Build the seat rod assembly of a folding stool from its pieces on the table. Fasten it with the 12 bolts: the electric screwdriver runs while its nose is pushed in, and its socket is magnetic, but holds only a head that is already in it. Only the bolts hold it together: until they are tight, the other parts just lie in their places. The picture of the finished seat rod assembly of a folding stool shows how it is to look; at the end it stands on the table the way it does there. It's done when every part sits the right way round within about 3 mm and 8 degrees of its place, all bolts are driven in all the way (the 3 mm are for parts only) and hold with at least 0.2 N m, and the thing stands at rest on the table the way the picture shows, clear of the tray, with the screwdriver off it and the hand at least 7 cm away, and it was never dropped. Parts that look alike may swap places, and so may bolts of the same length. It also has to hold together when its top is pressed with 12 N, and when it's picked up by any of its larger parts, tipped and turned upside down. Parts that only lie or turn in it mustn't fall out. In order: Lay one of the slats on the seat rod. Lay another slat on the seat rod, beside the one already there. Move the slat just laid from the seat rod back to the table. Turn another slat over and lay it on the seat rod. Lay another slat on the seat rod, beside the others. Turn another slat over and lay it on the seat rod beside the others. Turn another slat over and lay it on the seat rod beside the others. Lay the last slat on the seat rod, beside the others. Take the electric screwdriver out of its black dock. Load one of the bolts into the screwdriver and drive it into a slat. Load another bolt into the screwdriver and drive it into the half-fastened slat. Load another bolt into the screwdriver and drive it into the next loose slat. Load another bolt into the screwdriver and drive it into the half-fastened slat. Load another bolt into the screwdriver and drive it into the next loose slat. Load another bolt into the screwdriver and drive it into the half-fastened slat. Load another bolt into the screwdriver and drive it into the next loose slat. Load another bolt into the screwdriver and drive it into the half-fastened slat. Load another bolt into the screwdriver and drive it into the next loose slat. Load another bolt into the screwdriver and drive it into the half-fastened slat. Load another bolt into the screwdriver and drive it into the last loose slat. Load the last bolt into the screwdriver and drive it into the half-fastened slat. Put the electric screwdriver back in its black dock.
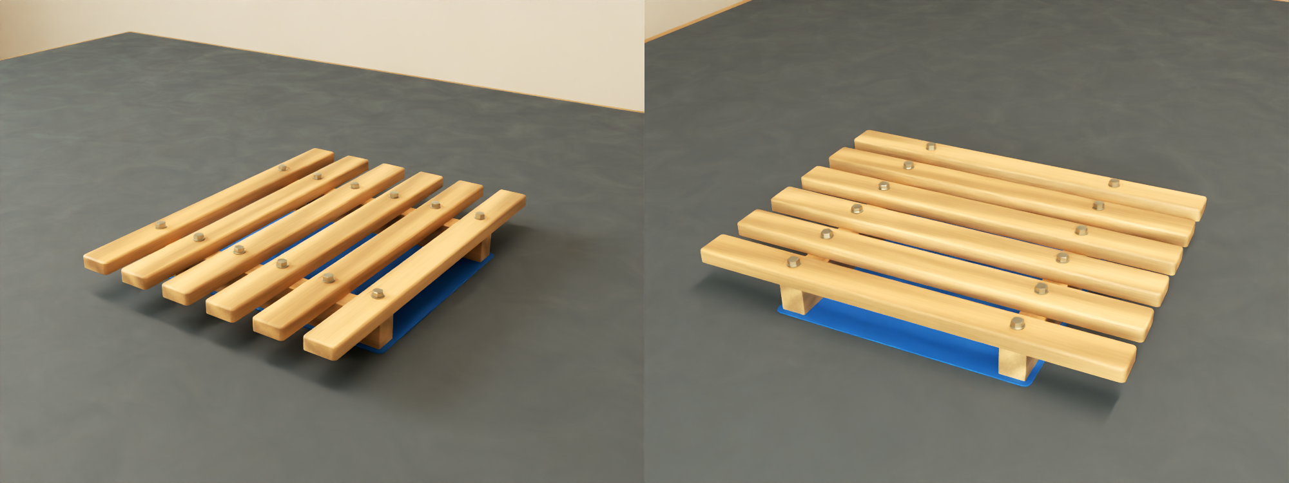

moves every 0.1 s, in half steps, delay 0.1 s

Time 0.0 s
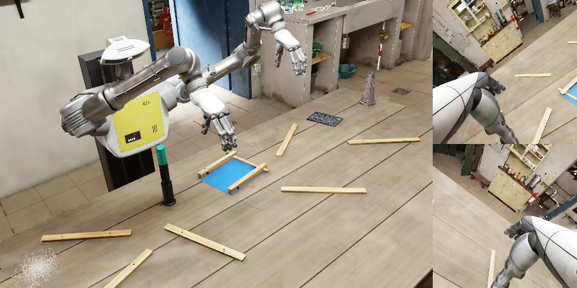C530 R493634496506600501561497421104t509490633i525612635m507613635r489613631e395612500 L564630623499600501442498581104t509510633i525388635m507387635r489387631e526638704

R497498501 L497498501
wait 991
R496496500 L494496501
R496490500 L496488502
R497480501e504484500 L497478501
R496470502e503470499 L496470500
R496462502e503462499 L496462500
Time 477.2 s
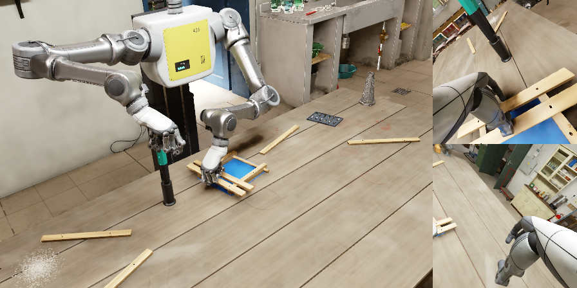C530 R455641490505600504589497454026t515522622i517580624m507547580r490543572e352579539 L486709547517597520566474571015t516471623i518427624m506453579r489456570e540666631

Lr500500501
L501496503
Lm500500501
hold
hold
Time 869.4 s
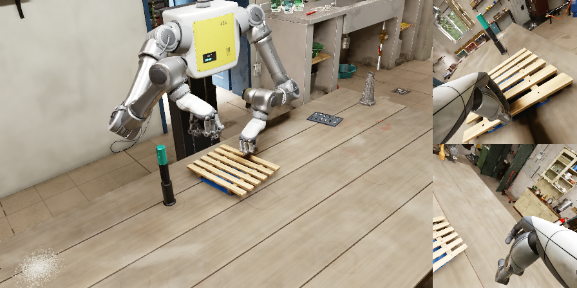C530 R483642511505600504589497454023t515524622i517578623m506547580r489543571e407649561 L520705583500600502567499574000t519453622i520445624m507452572r489455563e571679679

Lt500496498r500500502
Lt500495498m500500502r500500502
Lt501494497i501507496m500500501r500500501
Lt501493497i501508496m500500499r500500499
Lt501493497
Lt501492497
Lt500494498i501506497
Lt500495498i501505497
Lt500495498m500500501
Lr500500501
Lt500494498i501506497
hold
Lr500500499
Lt500495498i501505497r500500499
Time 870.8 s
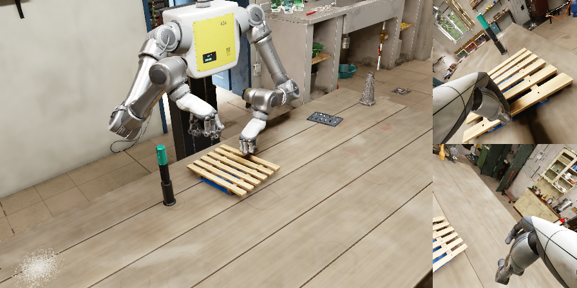C530 R483642511505600504589497454023t515524622i517578623m506547580r489543571e407649561 L520705583500600502567499574000t519453622i520445624m507452574r489455566e571679679

Lt500496498r500500501
Lm500500501
Lt500494498i501506497r500500501
Lt501492497i502508496m499500500r500500499
Lt501492497m500500499
Lt501495498i501505497m500500499
Lt500497499i499503498m500500501r500500501
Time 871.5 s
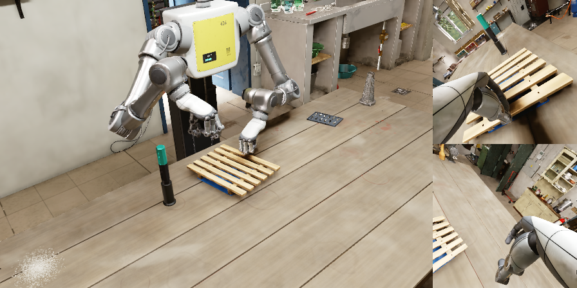C530 R483642511505600504589497454023t515524622i517578623m506547580r489543571e407649561 L520705583500600502567499574000t519453622i521445624m507452574r489456565e571679679

hold
Lt501494498i501506497
Li501507496
Lt500494498i501506497m500500499r500500499
Lt500496498i501505497
Lm500501500r501500500
Lm500500501r500500501
Lt501493497i502508496m500500501r500500501
Lt501492496i502509495m500499499r500500499
Lt501492497m500500498r500500498
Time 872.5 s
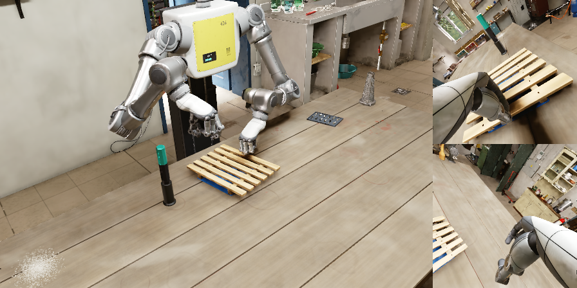C530 R483642511505600504589497454023t515524622i517578623m506547580r489543571e407649561 L520705583500600502567499574000t519453622i520445624m507453575r489456566e571679679

Lt501494498i500506497m500500498
hold
Lt500495498
Lt500496498i500505497m500500501r500500501
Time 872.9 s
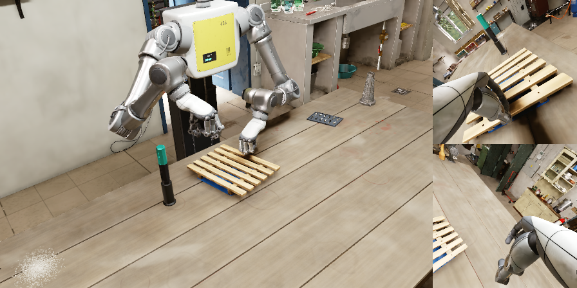C530 R483642511505600504589497454023t515524622i517578623m506547580r489543571e407649561 L520705583500600502567499574000t519453622i521445624m507453573r489456564e571679679

Lt500496498m500500502
Lt500495498r500500502
Lt501493497i501507496m500500501r500500501
Lt501492497i501508496m500500499r500500499
Lt501492497m500500498
Lt501492497
Lt500495498i501505497
Li501504498m500500501r500500501
Lm500500502
Li501505497r500500502
Lr500500501
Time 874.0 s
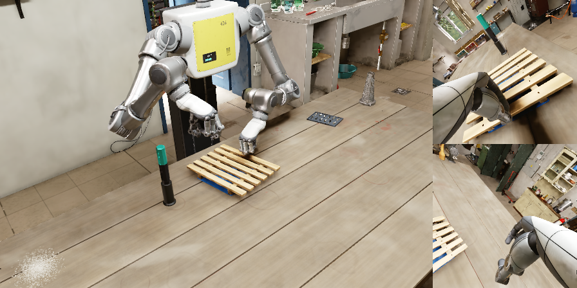C530 R483642511505600504589497454023t515524622i517578623m506547580r489543571e407649561 L520705583500600502567499574000t519454622i520445624m507453574r489456566e571679679

hold
Lt500494497i501506496r500500499
Lt500493497i501507496m500500499
Lt501492497i502508496
Lt501490496i502510495m500500498r500499498
Lt501492497i502508496m500499498
Lt500496498i500504497m500500499
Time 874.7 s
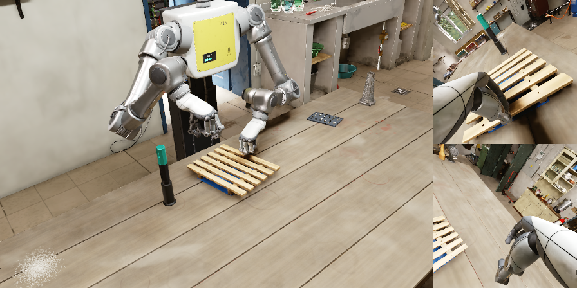C530 R483642511505600504589497454023t515524622i517578623m506547580r489543571e407649561 L520705583500600502567499574000t519453622i521445624m507453573r489455565e571679679

Li500504498m500500501r500501501
Lm500501503r500501502
Lt501491496i501509495m500500501
Lt501491496m500500499r500500499
Lt501491497r500499498
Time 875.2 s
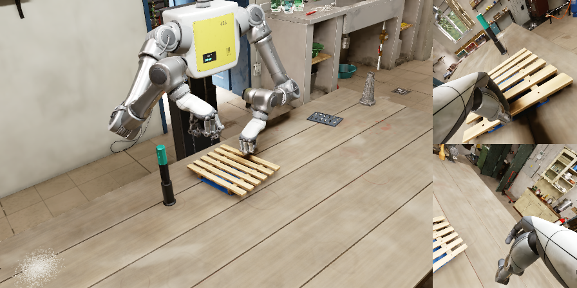C530 R483642511505600504589497454023t515524622i517578623m506547580r489543571e407649561 L520705583500600502567499574000t519454622i520445624m507453574r489456565e571679679

Lt501492497i502508496
Lt501493497i502507496
Lt500495498i501506497
Lt500495498i500505497m500500501r500501501
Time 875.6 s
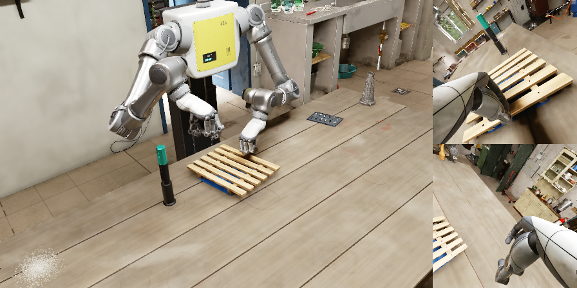C530 R483642511505600504589497454023t515524622i517578623m506547580r489543571e407649561 L520705583500600502567499574000t519453622i521445624m507453572r489455564e571679679

Lr500501502
Lt501494498i501506497
Lt500493497i501507496
Lt500493497r500500499
Lt500494498i501506497
Lt501493497i502507496m499500500
Lt500493497i501507496
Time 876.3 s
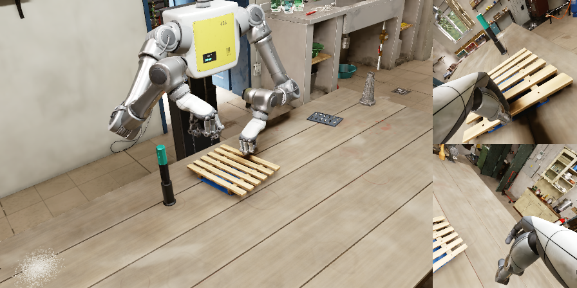C530 R483642511505600504589497454023t515524622i517578623m506547580r489543571e407649561 L520705583500600502567499574000t519453622i520445624m507453573r489456564e571679679

Lt500494498i501506497
Lt501494497i501507496
hold
Lt500494498i501506497
Lt501492497i501508496m500499499
Lt501492497r500499500
Lt500494498i501506497
Lt500495498i501505497m500500501
Lr500500501
Lm500501502
Lt500494497i501507496m500500501r500501501
Lt501493497
Lt501493497i502508496m500500499r500500499
Lt501492497m500500499
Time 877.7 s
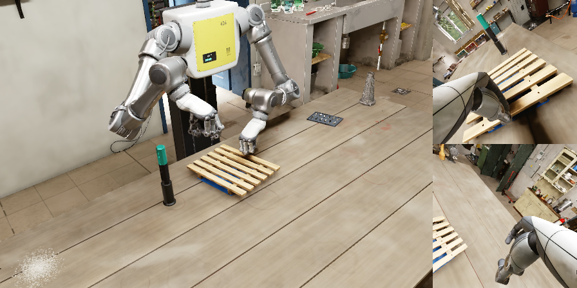C530 R483642511505600504589497454023t515524622i517578623m506547580r489543571e407649561 L520705583500600502567499574000t519453622i520445624m507453573r489456565e571679679

Lt501492497m500500499
Lt500494498i500506497
Lt500496498i499505497
Li500504498m500500502r500500501
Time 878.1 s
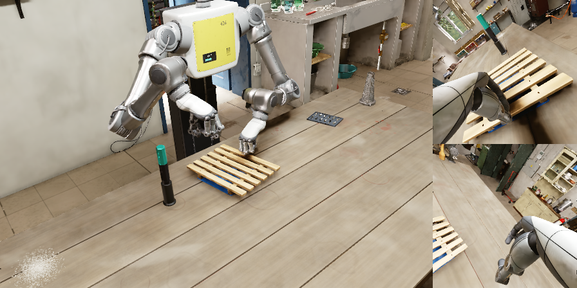C530 R483642511505600504589497454023t515524622i517578623m506547580r489543571e407649561 L520705583500600502567499574000t519453622i521445624m507453572r489455564e571679679

Lt500495498i501505497r500501502
Lt501493497i502507496r500500501
Li501507496m500500499
Lt501493497r500499499
Lt501492497i501507496r500500499
Lt501492497i502508496r500500499
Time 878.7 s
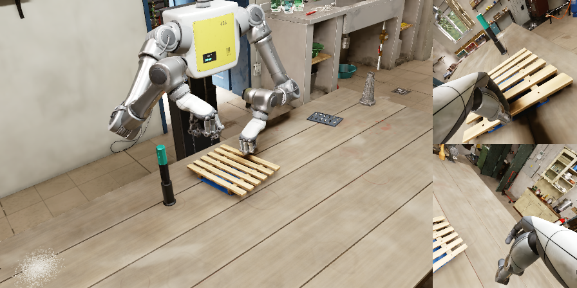C530 R483642511505600504589497454023t515524622i517578623m506547580r489543571e407649561 L520705583500600502567499574000t519454622i520445624m507453573r489455565e571679679

Lt501492497m500499499r500500499
Lt500494498i500506497
Lt500496498i499505497m500500501r500500501
Li500504497
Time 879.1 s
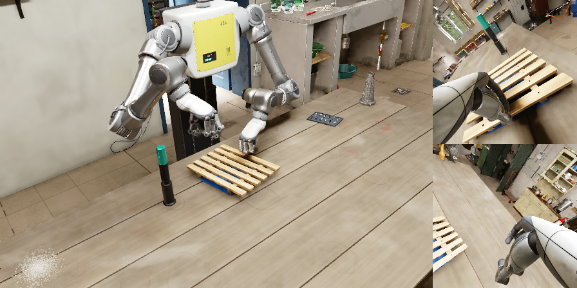C530 R483642511505600504589497454023t515524622i517578623m506547580r489543571e407649561 L520705583500600502567499574000t519453622i521445624m507452572r489455564e571679679

Lt500495498i501505497m500501503r500501502
Lt501491496i502508495m500500501r500500501
Lt501489495i502511494m500499499r500500499
Lt501490496i502510495m500499497r500499497
Lt501490496
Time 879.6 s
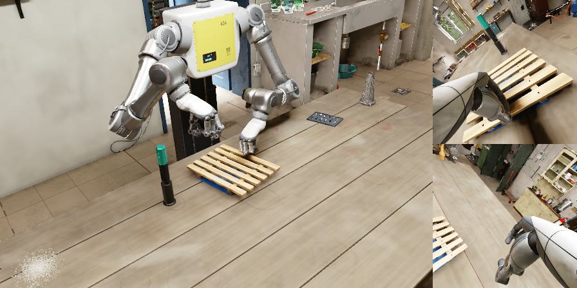C530 R483642511505600504589497454023t515524622i517578623m506547580r489543571e407649561 L520705583500600502567499574000t519453622i521445623m507453574r489455566e571679679

Lt501493497i500507496
Lt500496499i498504498m500500501r500500501
Lm500500502r500501502
Lt500495498i500506497m500501503r500501503
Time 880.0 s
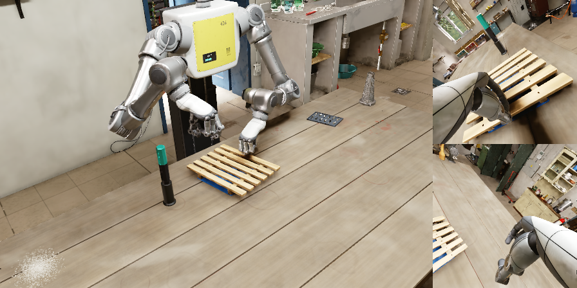C530 R483642511505600504589497454023t515524622i517578623m506547580r489543571e407649561 L520705583500600502567499574000t519453622i520445624m507452571r489455563e571679679

Lt500496498i501505497
Li501504497m500500502r500500502
Lt500495498i501505497
Lt501492497i502508496m500499500r500500499
Lt501490496i502510495m500500498r500500498
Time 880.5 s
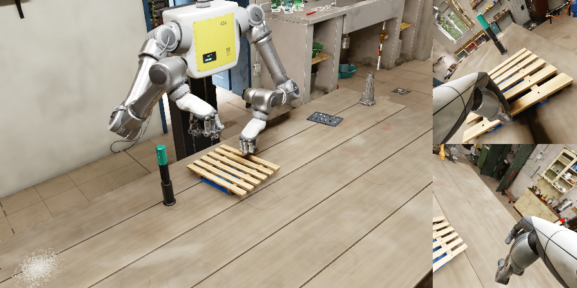C530 R483642511505600504589497454023t515524622i517578623m506547580r489543571e407649561 L520705583500600502567499574000t519453622i520444624m507453575r489456567e571679679

Lt501492496i502509495m500500497r500499497
Lt500495498i500505497
Lm499500500r500500501
Lt501494498i500506497m500500501r500501501
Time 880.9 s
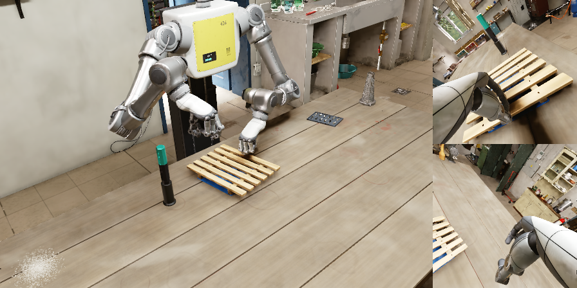C530 R483642511505600504589497454023t515524622i517578623m506547580r489543571e407649561 L520705583500600502567499574000t519453622i521445624m507453572r489455564e571679679

Lt501492497i501508496
Lt501493497m500499500r500500499
Lt500494498i500506497m500500499
Lt501495498m499500500
Li501506497m500500501r500500501
L501496503t500495498i501505497
L501482503m500500501
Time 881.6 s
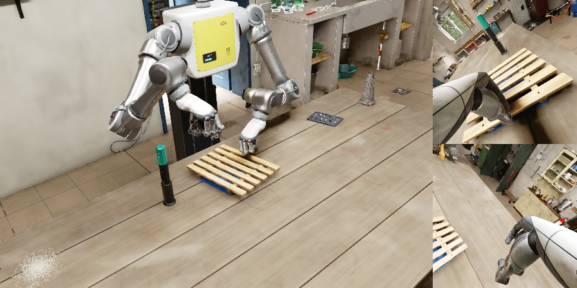C530 R483642511505600504589497454023t515524622i517578623m506547580r489543571e407649561 L520705583500600502567499574000t519453622i520445624m507453572r489455564e571679679

L503466502m500500501r500500501
L515446510500496500500t499501499i500500498m500500502r500500502
L533434519500492500500t498513500i499488500m500500502r500501504
L559442531500488500500t496521500i497480500m500499504r500501505
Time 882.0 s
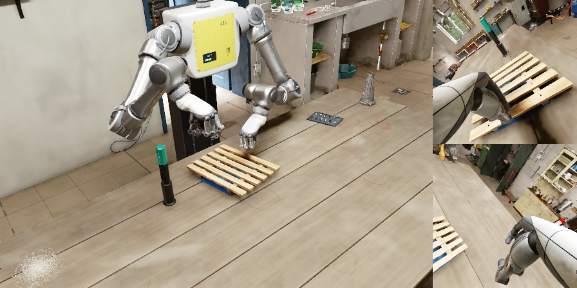C530 R483642511505600504589497454023t515524622i517578623m506547580r489543571e407649561 L521700584501600501566499575000t519453622i520444624m507453573r489455566e573678678

L580460542501484498500t497520500i498480500r500501504
L590472548503480499500i498488500m500500502
L592478550502478501500m500501503
L592480550500478500500e533492564
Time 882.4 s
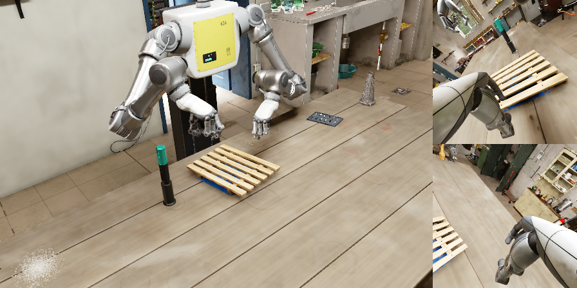C530 R483642511505600504589497454023t515524622i517578623m506547580r489543571e407649561 L537689592501600501557499582021t516474622i517423623m507452578r489457571e582676686

L593480548501480498500
L591480547501480498500
L591482547501480498500
L593480548500480500500
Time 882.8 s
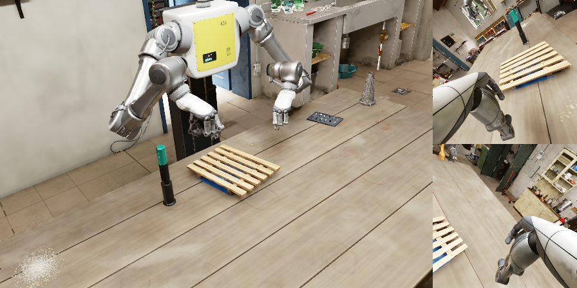C530 R483642511505600504589497454023t515524622i517578623m506547580r489543571e407649561 L557685602500600501543499590022t515476622i517422624m507453580r489457571e589673701

L594478546500478500500e526480559
L594478546503478499500
L592480545503480499500
L591480544501480498500
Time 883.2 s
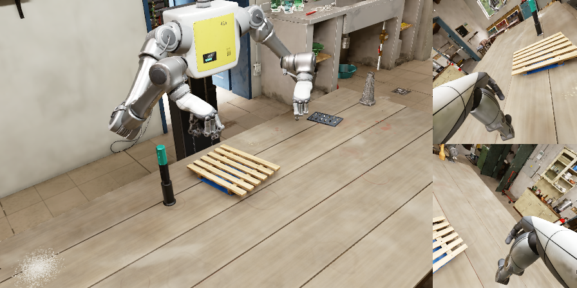C530 R483642511505600504589497454023t515524622i517578623m506547580r489543571e407649561 L575681611500600501530499595022t515476622i517422624m507453580r489457571e596669715

L591480544501480498500e512476551
L591478544500480500500
L592476545500478500500
L592476545501478498500
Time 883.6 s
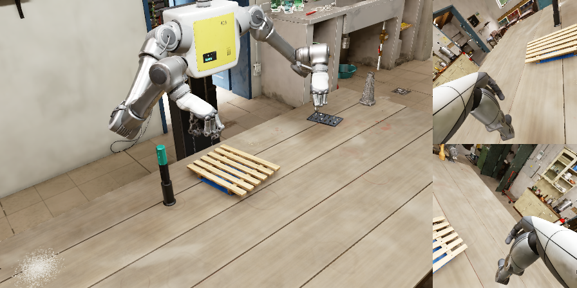C530 R483641511505600504589497454023t515524622i517578623m506547580r489543571e407648561 L598676622499600502513498599022t515476622i517422624m507453580r489457571e599663727

L591478547501480498500
L590480548501480498500
L588480547499480497500e507480533
L585480545499480497500
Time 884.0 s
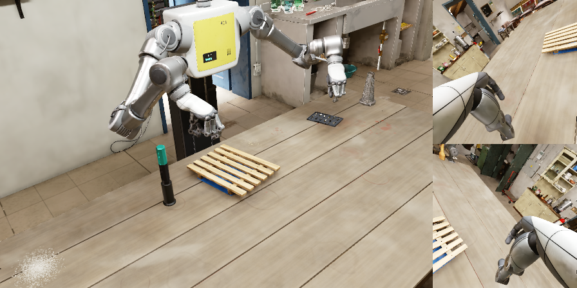C530 R483642511505600504589497454023t515524622i517578623m506547580r489543571e407648561 L615672631499600502500498600022t515476622i517422624m507453580r489457571e602656737

L579480539501480498500
R499498502 L562484530501486498500
L539490520501490498500
L519494512
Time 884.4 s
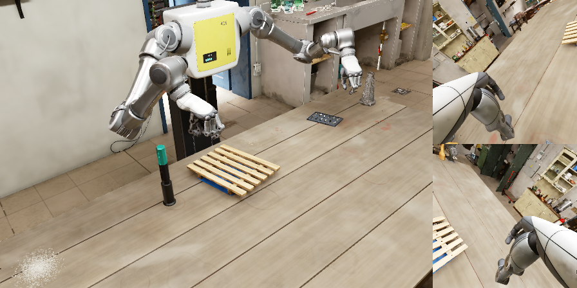C530 R483641511505600504589497454023t515524622i517578623m506547580r489543571e407649561 L634667640500600501485498599022t515476622i517422624m507453580r489457571e604651742

hold
hold
L497498501500500500500
hold
hold
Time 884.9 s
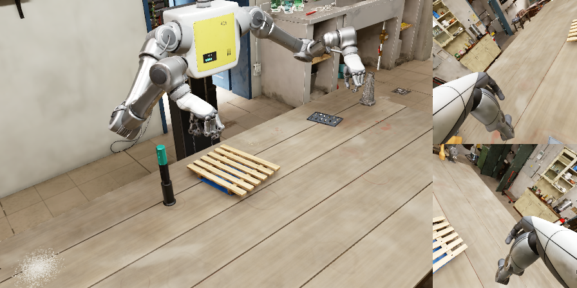C530 R483642511505600504589497454023t515524622i517578623m506547580r489543571e407649561 L637666642500600502482498598022t515476622i517422624m507453580r489457571e604650743

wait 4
B498499500
B490496500
B477490500
B464484500
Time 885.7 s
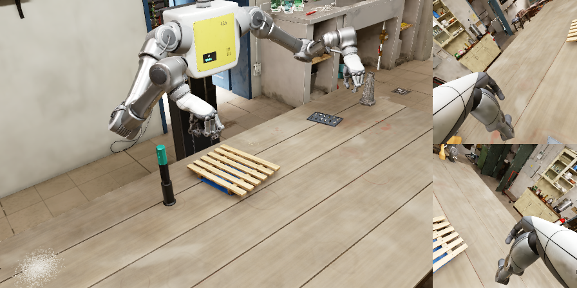C530 R482642511505600504589498454023t515524622i517578623m506547580r489543571e405649562 L637667643499600502482498598022t515476622i517422624m507453580r489457571e602650744

B455480500
B449478500
B449478500
B453480500
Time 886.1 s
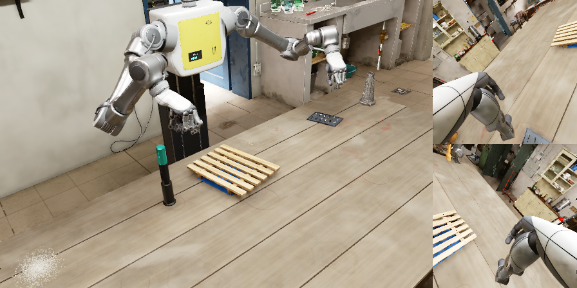C530 R466641520505600504589497454023t515524622i517578623m506547580r489543571e388649571 L621666652500600502482498598022t515476622i517422624m507453580r489457571e585650754

B462483500
B474488500
B489495500
hold
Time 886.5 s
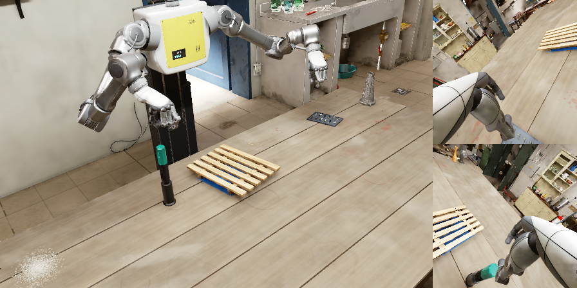C530 R447641530506600504589497454023t515524622i517578623m506547580r489543571e372649580 L602666662500600502482498598022t515476622i517422624m507453580r489457571e569651762

hold
hold
hold
hold
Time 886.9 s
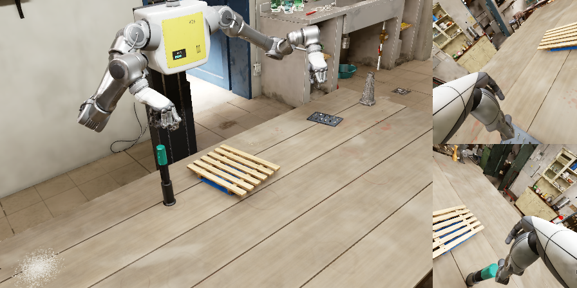C530 R449642530505600504589498454023t515524622i517578623m506547580r489543571e372649580 L603667661499600502482498598022t515476622i517422624m507453580r489457571e569651762

hold
hold
hold
hold
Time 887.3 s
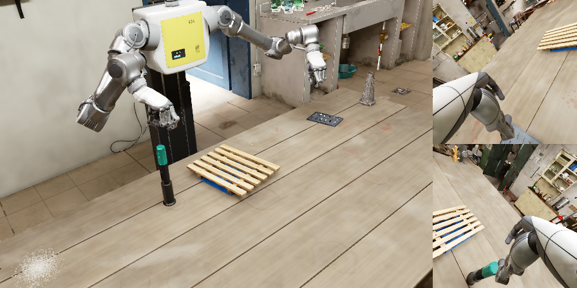C530 R447642530505600504589497454023t515524622i517578623m506547580r489543571e372649580 L602666662500600502482498598022t515476622i517422624m507453580r489457571e569651762

hold
hold
hold
hold
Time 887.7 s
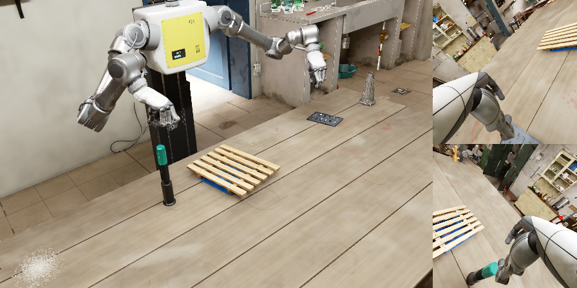C530 R448642530505600504589497454023t515524622i517578623m506547580r489543571e372649580 L602667662500600502482498598022t515476622i517422624m507453580r489457571e569650762

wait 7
R498498503497498501500t500497500i500503500
R495496504493494500500t499493502i499507502
R493494507488488500500t498490505i499510505
R488492511483482501500t497487509i499511509
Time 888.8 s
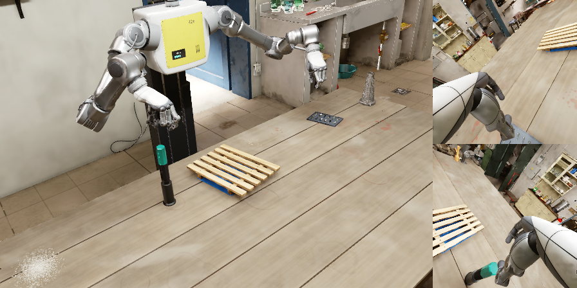C530 R447641531505600500590496457029t514519624i516583625m506547580r489543571e371649581 L602667662500600502482498598022t515476622i517422624m507453580r489457571e569651762

R486490515477478502500t497490509i500509510
R485490516475476503500t498490506i501509506
R485492516475476503500t498491503i500510503
R485492516476476501500t498490501i500511501
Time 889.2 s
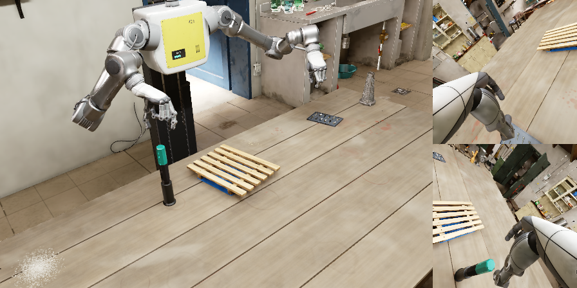C530 R445640533504599486595492471048t512507633i516595635m506547580r489543571e366649583 L602666662500600502482498598022t515476622i517422624m507453580r489457571e569650762

R485494516476474501500t498490500i500511500
R483496515476474504500t498489499i500510499
R483496515475476503500
R483496515476476501500e479512525
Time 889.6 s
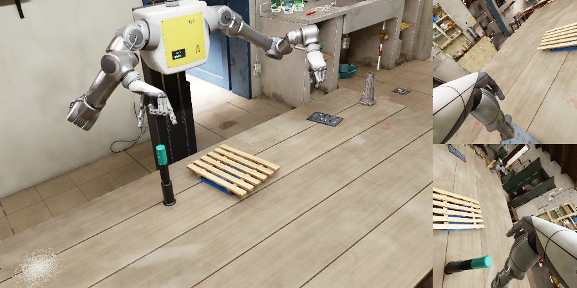C530 R442638535508594466599490494071t509492634i516611635m506547580r489543571e359650588 L602666662500600502482498598022t515476622i517422624m507453580r489457571e569651762

R482498517476474501500
R485500516475474503500
R484500514475476503500
R482500512475476503500
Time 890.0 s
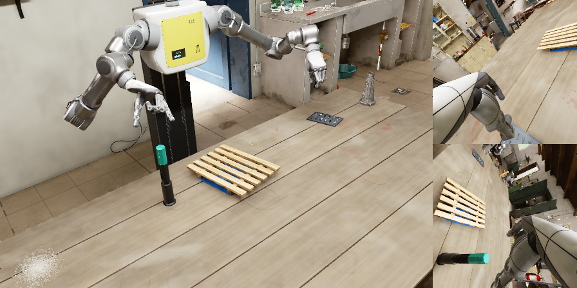C530 R439637538515586451598492515073t509490633i516611635m506547580r489543571e354653594 L602667662500600502482498598022t515476622i517422624m507453580r489457571e569650762

R482502512475476503500
R483504515476476501500
R483508515477474502500e480516535
R481514514476474504500
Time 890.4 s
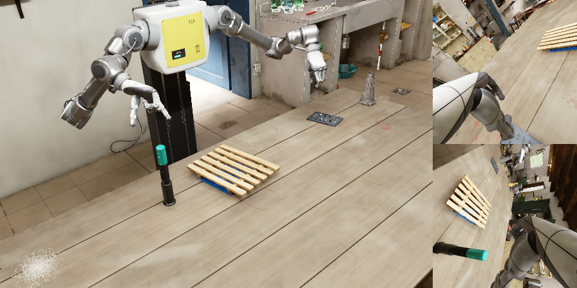C530 R436638540522577440595498532073t509490633i516611635m506547580r489543571e348655601 L602667662500600502482498598022t515476622i517422624m507453580r489457571e569650762

R482520512475476503500
R482524512475476503500
R482530512475476503500
R484540514476474501500
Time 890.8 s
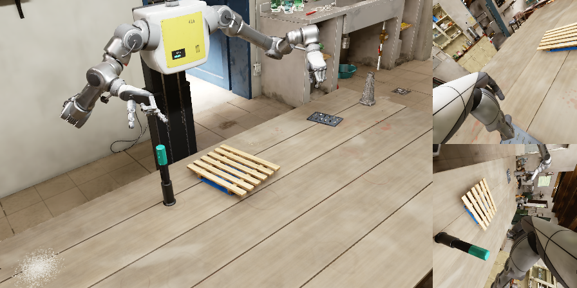C530 R432642543534564431586509551073t509490633i516611635m506547580r489543571e343658610 L602666662500600502482498598022t515476622i517422624m507453580r489457571e569650762

R482552512476474501500
R482562510475476503500e490526560
R482574510475476503500
R482588512475474503500
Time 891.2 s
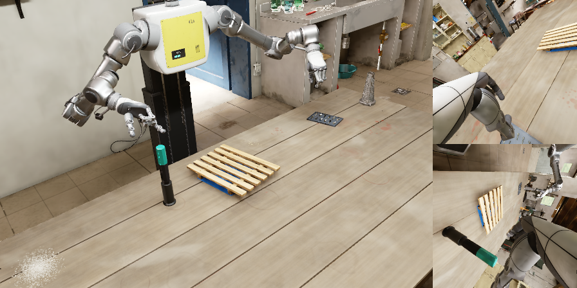C530 R430654545547550428574521564073t509490633i516611635m506547580r489543571e339663623 L602666662500600502482498598022t515476622i517422624m507453580r489457571e569650762

R482596512475474503500e497522560
R483596508475476503500
R497584491477478502500
R516562468484484502500
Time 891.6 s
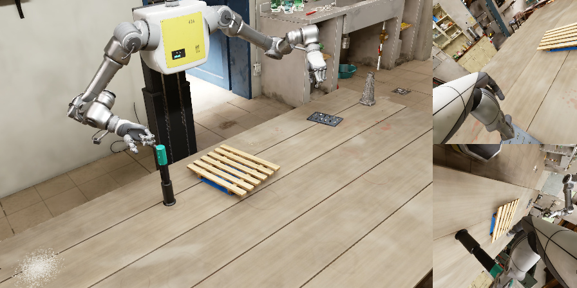C530 R427672547559539429563533570073t509490633i516611635m506547580r489543571e338667636 L602666662500600502482498598022t515476622i517422624m507453580r489457571e569651762

R525536457491492503500
R524514463496496502500
R516500479
R505496492
